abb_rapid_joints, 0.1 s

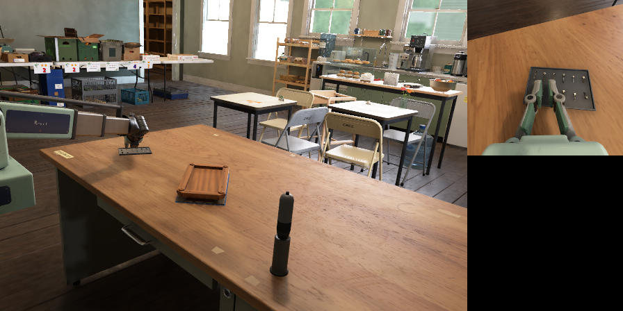R joints -22 77 123 124 55 -50 103, 746 439 45, 26 78 -57, 95 -32 0, 11. Torso joints 610. Base. Camera -147 -1109 578, 68 66 -31, 71 -70 6
MoveAbsJ [-22.2,76.6,123.4,124.3,55.1,-49.5,103.5], vmax, fine, tool0;
g_MoveTo 11.0;
Set_torso [610.0];
Set_base [0.0,0.0,0.0];

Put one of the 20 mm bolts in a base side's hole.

MoveAbsJ [-25.3,74.1,104.2,105.0,54.7,-33.5,111.7], vmax, fine, tool0;
g_MoveTo 10.5;
